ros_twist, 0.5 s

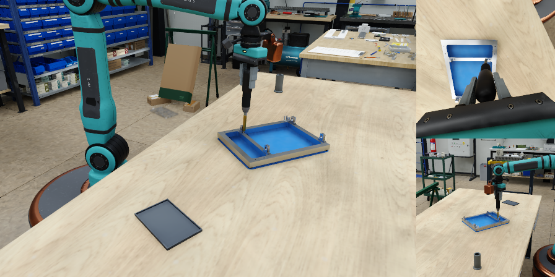R 607 79 212, -1 -2 -100, -83 56 0, 35. Base. Camera 826 -944 518, -30 85 -44, 94 33 0

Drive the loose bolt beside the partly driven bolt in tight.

twist: {linear: {x: -0.004, y: -0.004, z: -0.010}, angular: {x: 0.00, y: 0.00, z: 0.00}}
gripper: {position: 0.000}
cmd_vel: {linear: {x: 0.000, y: 0.000}, angular: {z: 0.000}}
